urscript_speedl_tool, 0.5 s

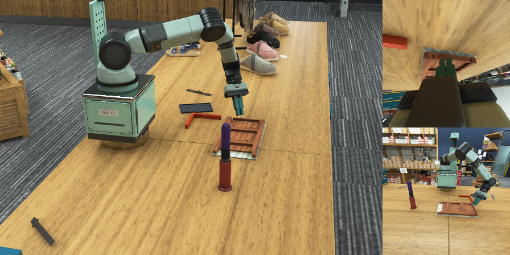R 197 854 1962, 15 84 -52, 96 0 27, 6. Camera 901, -1 43 90, 100 1 0

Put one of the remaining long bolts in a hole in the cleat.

speedl(in_tool([0.003, 0.000, 0.005, 0.00, 0.00, 0.00]), a=5)
rq_move(245)
